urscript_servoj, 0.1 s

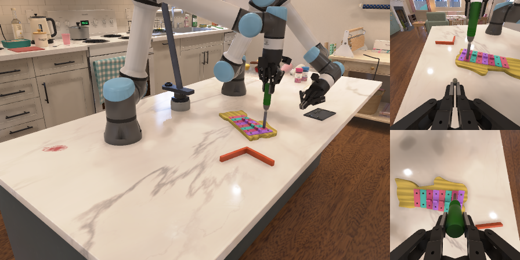R joints 32 14 96 109 90 -35, 474 -5 199, 0 -1 -100, 92 -39 0, 29. L joints -12 25 112 99 33 47, 566 184 96, -16 -89 -43, -98 17 1, 3. Camera 979 -1115 516, -57 72 -39, 78 62 1
servoj([0.5565, 0.2506, 1.6706, 1.9108, 1.5704, -0.6157]) # right
rq_move(169) # right
servoj([-0.2077, 0.4410, 1.9494, 1.7265, 0.5815, 0.8241]) # left
rq_move(247) # left

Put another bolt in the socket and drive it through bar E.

servoj([0.5547, 0.2459, 1.6619, 1.8935, 1.5705, -0.6172]) # right
rq_move(255) # right
rq_move(255) # left
